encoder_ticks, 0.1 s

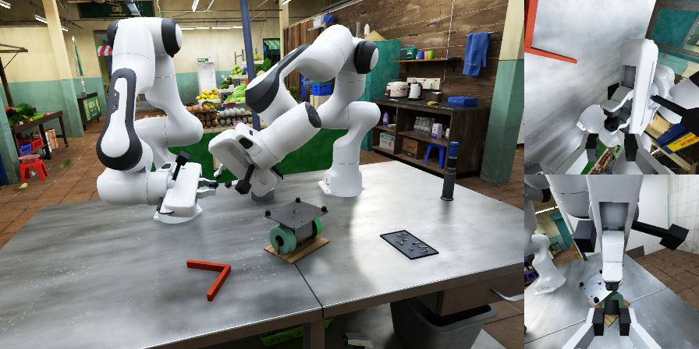R joints -4 3 -11 151 86 89 -139, 465 -254 243, 20 98 -6, 94 -20 -27, 15. L joints 25 30 25 99 57 49 1, 481 -218 268, -35 -74 -58, 8 -64 77, 27. Camera 1300 -319 541, -92 23 -31, 25 97 -5
2006,2085,1924,3770,3027,3060,467,15,2327,2390,2327,3170,2697,2606,2062,27

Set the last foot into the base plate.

2006,2084,1924,3771,3027,3060,467,0,2329,2395,2329,3166,2699,2602,2060,27
